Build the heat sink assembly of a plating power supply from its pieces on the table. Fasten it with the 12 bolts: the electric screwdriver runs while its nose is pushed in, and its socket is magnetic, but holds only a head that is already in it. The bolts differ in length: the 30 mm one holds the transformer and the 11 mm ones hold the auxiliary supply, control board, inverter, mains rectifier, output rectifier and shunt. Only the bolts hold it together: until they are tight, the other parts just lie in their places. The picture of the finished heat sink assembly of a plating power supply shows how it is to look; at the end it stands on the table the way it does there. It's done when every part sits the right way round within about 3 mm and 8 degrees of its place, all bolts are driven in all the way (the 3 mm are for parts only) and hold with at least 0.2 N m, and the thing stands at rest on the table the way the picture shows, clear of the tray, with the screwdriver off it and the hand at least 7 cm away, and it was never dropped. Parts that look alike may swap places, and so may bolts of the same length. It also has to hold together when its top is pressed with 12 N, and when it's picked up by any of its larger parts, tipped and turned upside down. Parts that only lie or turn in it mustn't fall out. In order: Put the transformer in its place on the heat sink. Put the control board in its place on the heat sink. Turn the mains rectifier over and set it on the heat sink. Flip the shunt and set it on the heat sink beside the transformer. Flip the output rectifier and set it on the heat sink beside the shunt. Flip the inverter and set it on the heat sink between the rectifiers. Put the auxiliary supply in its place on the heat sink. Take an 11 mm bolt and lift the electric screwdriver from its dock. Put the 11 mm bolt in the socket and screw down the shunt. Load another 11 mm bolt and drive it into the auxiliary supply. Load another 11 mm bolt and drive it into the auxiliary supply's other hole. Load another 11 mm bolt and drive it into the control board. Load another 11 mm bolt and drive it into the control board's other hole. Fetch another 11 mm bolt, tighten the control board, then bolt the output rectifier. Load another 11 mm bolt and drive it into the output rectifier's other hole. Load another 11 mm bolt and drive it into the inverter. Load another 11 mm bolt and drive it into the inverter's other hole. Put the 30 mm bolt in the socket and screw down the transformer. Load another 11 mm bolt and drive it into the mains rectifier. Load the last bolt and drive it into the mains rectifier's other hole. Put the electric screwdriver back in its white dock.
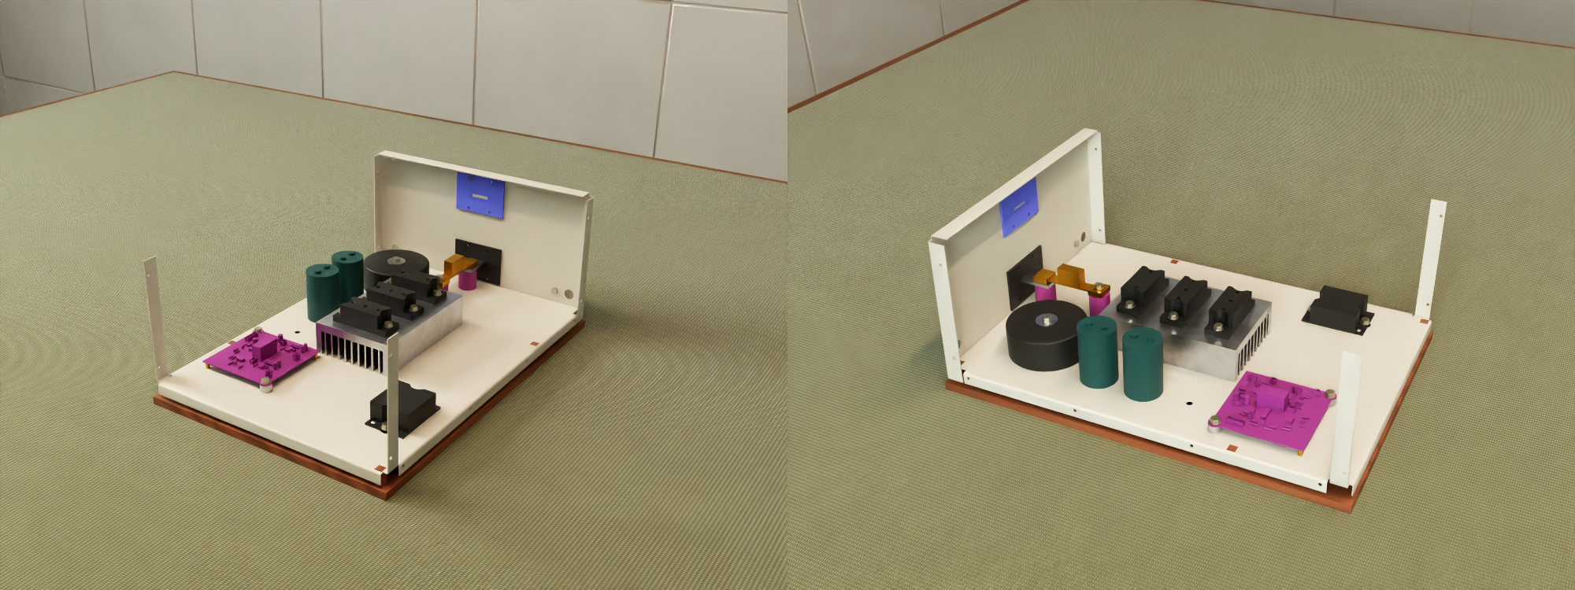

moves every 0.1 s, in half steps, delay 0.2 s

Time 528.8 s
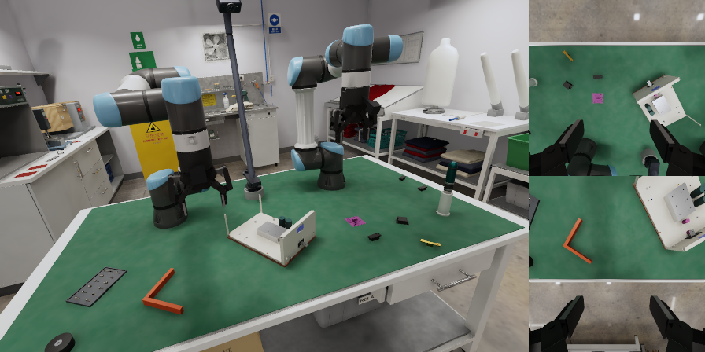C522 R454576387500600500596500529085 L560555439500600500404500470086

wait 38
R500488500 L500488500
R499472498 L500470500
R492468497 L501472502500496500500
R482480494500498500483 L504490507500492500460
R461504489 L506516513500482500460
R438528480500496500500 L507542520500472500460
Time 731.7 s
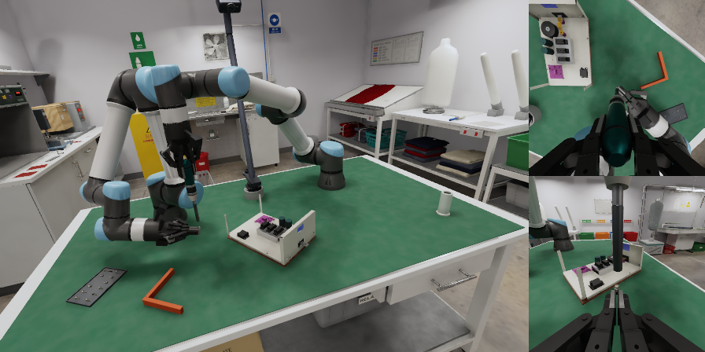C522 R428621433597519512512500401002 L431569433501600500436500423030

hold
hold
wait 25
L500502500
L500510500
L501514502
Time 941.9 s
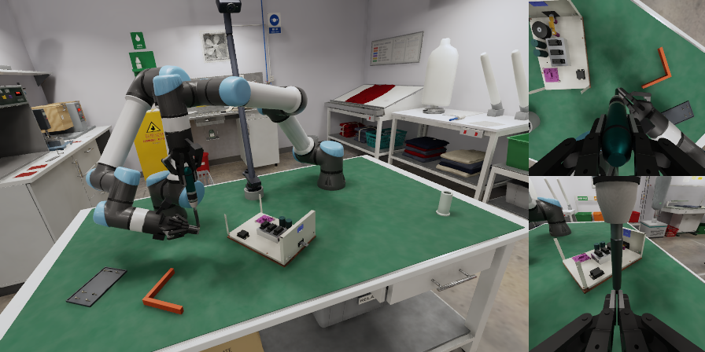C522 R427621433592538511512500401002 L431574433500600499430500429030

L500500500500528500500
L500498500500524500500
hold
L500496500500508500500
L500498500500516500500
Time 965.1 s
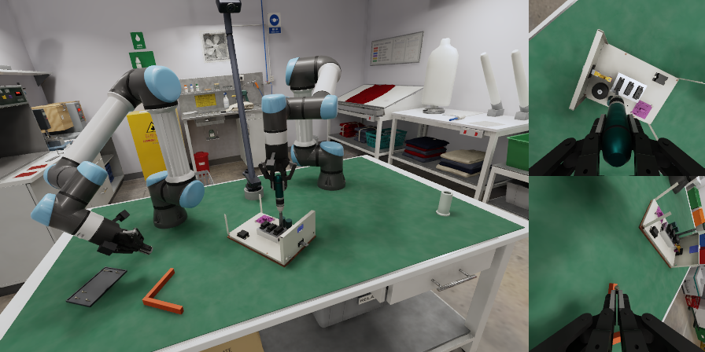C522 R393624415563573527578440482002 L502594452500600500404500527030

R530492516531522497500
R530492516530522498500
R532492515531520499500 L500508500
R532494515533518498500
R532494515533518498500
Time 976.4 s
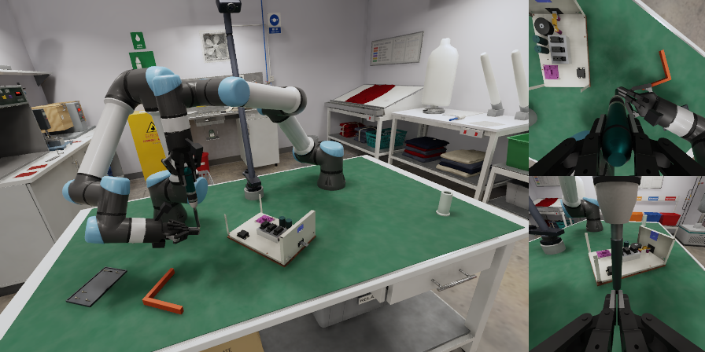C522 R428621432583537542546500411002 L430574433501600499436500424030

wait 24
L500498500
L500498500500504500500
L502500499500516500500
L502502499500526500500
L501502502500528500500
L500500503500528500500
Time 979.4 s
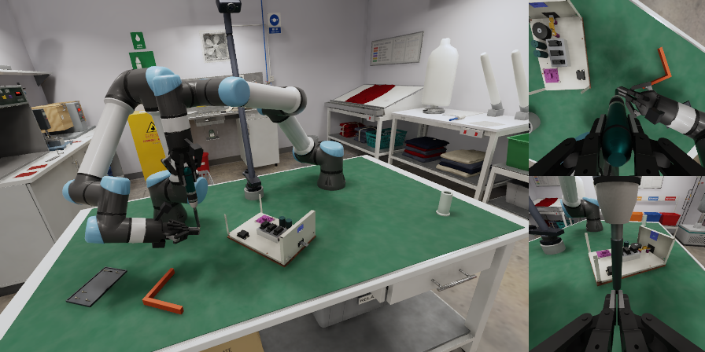C522 R428621432583537542546500411002 L430574433501600499430500429030

L498500501500528500500
L499500498500522500500
hold
L502498499500508500500
L500500500500518500500
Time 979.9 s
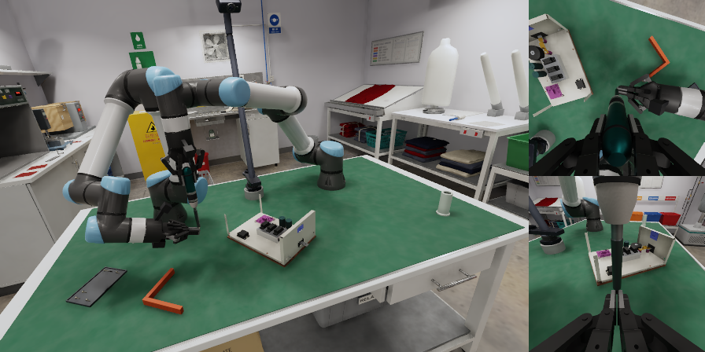C522 R428621432583538542546500411002 L430574433501600499415500447030

L500500500500526500500
L498500501500528500500
L500498500500528500500
L500498500500528500500
L502498499501528502500
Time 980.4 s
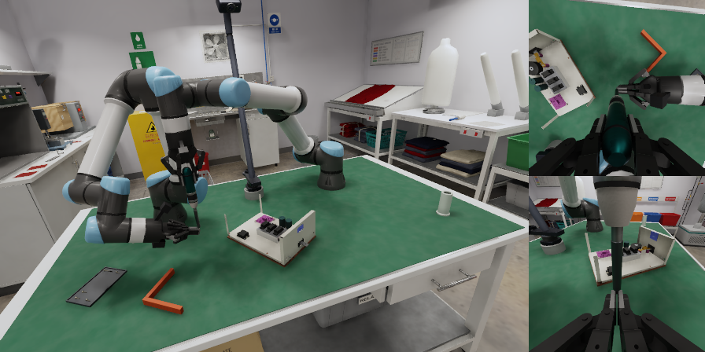C522 R428621432583537542546500411002 L430574433500600499406500465030

L500498500500528500500
L501498502500528500500
L498498501500528500500
L500498500500528500500
L500498500500528500500
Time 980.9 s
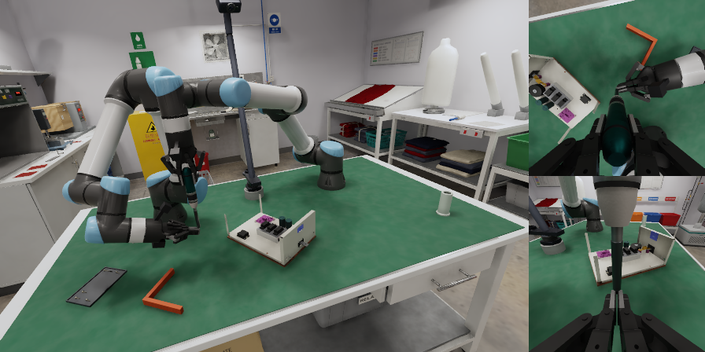C522 R428621432583537542546500411002 L431574433500600499400500491030

L502498499500528500500
L500498500500528500500
L500498500500528500500
L498498501500528500500
L500498500500528500500
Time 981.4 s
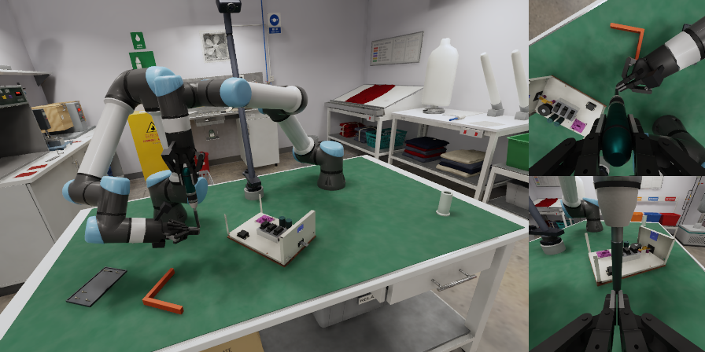C522 R428621432583537542546500411002 L430574433500600499402500518030

L500498500500528500500
L502498499500522500500
L500498500500510500500
L501500502500500500500
L498500501500490500500
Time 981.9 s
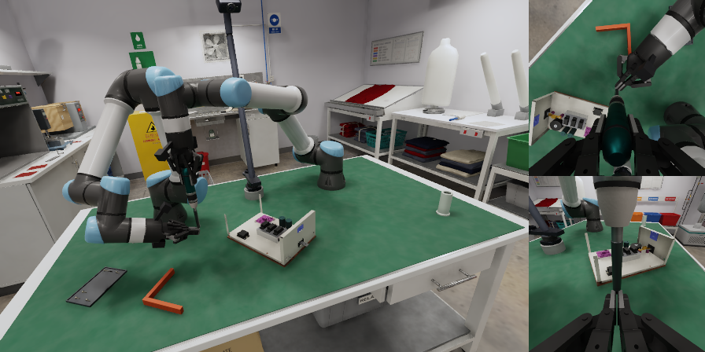C522 R428621432583537542546500411002 L430574433499600499408500540030

L500500500500486500500
L500500500500484500500
L500500500500484500500
L500500500500484500500
L500500500500488500500
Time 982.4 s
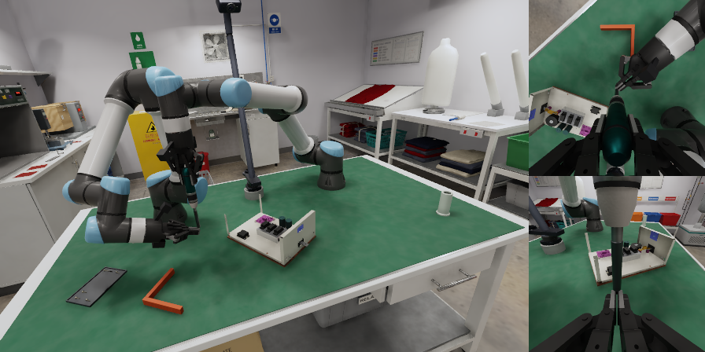C522 R428621432583537542546500411002 L430575433500600499405500530030

L500500500500500500500
L500500500500506500500
hold
L500500500500502500500
hold
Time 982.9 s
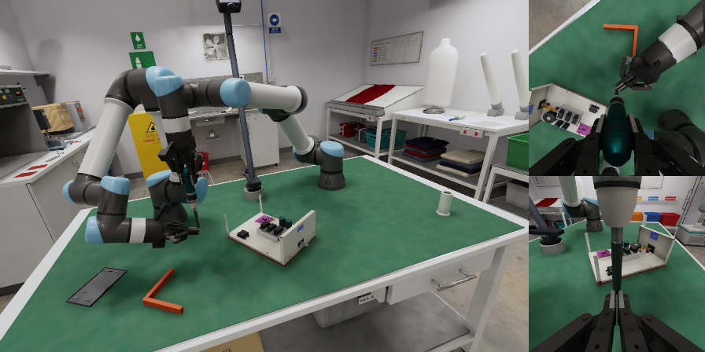C522 R428621432583537542546500411002 L430575433500600499404500527030

hold
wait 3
R500498500502500499500
hold
hold
hold
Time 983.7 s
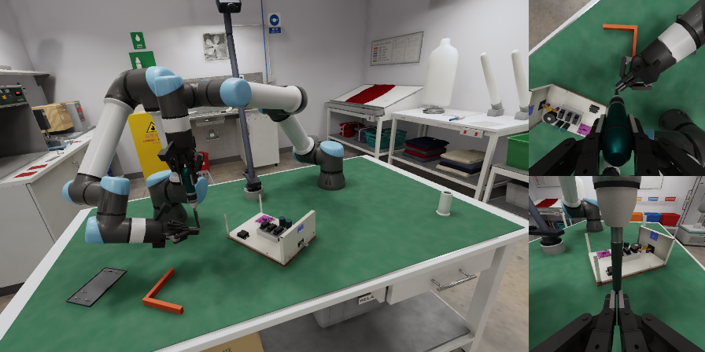C522 R428621432583537542546500411002 L430574433500600499404500527030

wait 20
R500500500500500500514
R500500500500500500511
hold
hold
hold
hold
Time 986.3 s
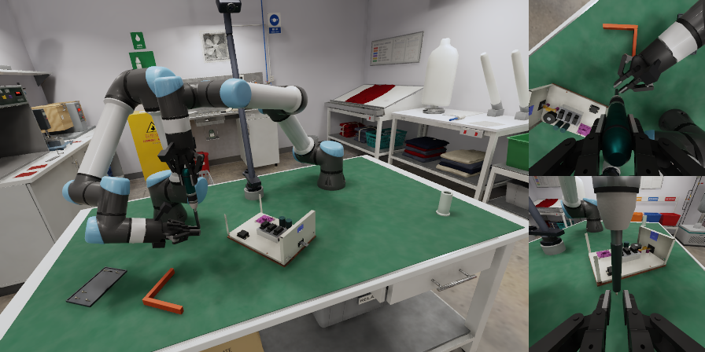C522 R428621432583537542546500411017 L430575433500600499404500528030

hold
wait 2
R486498493 L500490500
R469496482 L500478500
R452498475492496499500 L504470502
R445500474482492500500 L508468501
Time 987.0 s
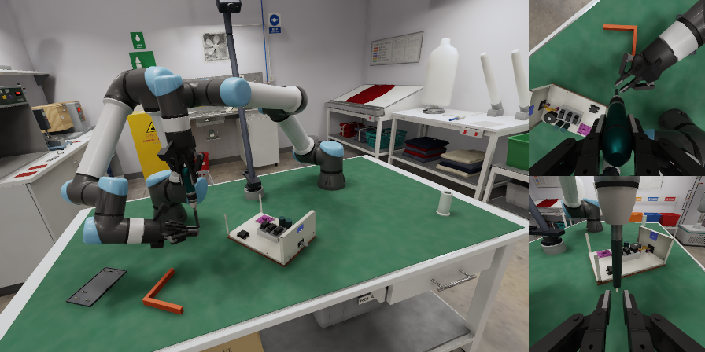C522 R426621431583537542545500411017 L430574433500600499404500528030

R448502477474490501500 L520472501
R452504478469486501492 L532478506
R457506481466484500500 L548488509
R460506484466482500500 L562494510
R463506485467482502500 L570500511
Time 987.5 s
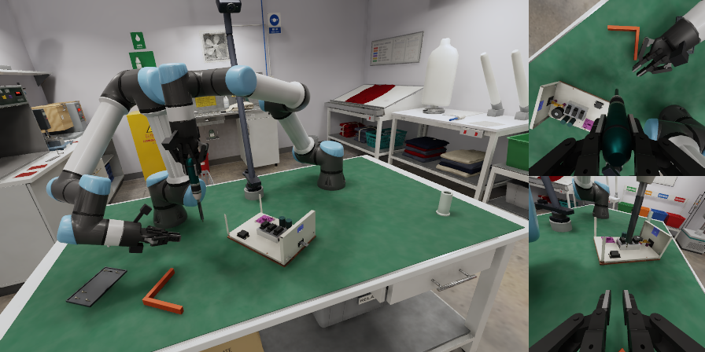C522 R412621424579546540553481417008 L436567435500600499404500528030

R463506485467482502500 L571504512
R464506486467480502500 L571510512
R465506488469480503500 L570510513
R467506486469480503500 L571510512
R467506486470478502500 L570510513
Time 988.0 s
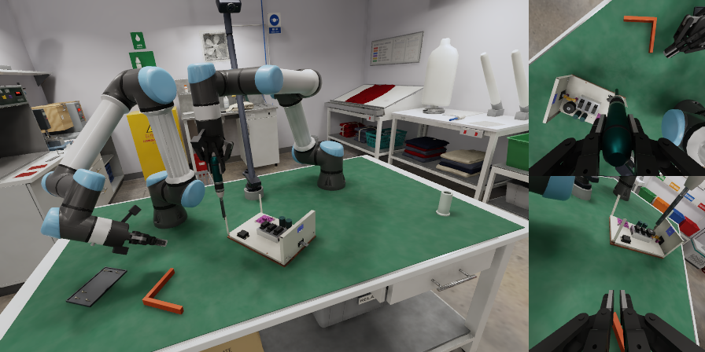C522 R401623420572559537566458438008 L455569437499600499404500528030

R467506486471478504500 L569512512
R467506486470478505500 L571512512
R468506488471476504500 L570512513
R468508488473476505500 L570512513
R468508488473476505500 L569516512
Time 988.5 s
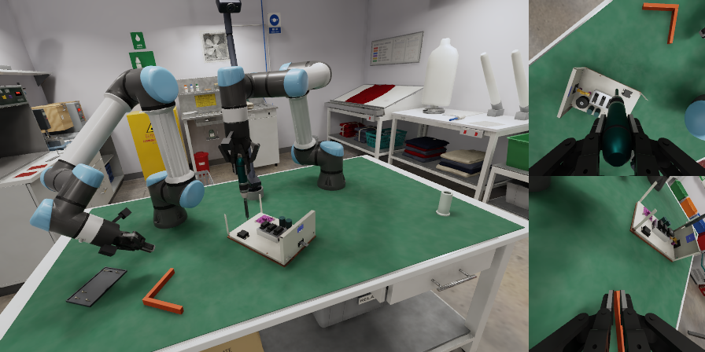C522 R392624417563571532577446466008 L475573441499600499404500528030

R468506488473474505500 L567520510
R467506486474474507500 L559524510
R467506486476474505500 L545526509
R468506488476472505500 L532530506
R468506488477472507500 L518532503
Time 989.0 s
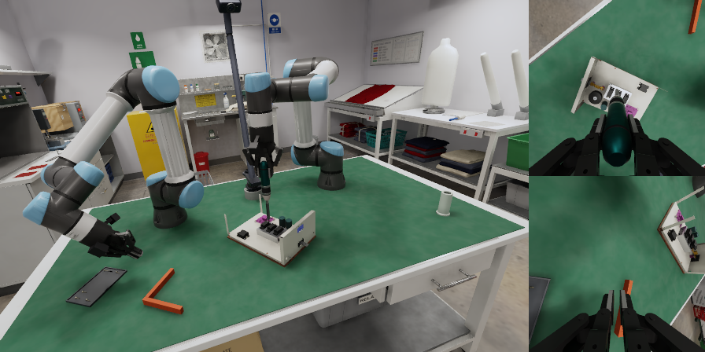C522 R383626413553581527584445500008 L492579444499600499404499527030

R468506488477472507500 L506530500
R467506486478472508500 L500526500
R465506488478470508500 L500522500
R468506488478470508500 L500518500
R467506486481470509500 L500512500
